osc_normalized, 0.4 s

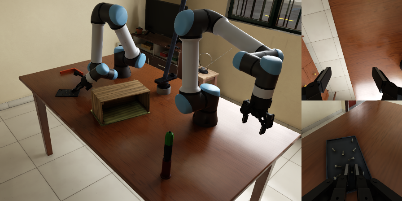R 502 -358 788, 46 -61 -65, -79 -61 1, 11. L 275 794 1021, -1 -1 -100, -21 -98 1, 84. Camera 1223 1163 1638, -60 -63 -49, -74 67 4

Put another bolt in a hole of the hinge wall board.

[0.000, 0.000, 0.000, 0.000, 0.000, 0.000, 0.79, 0.000, 0.000, 0.000, 0.000, 0.000, 0.000, -0.96]
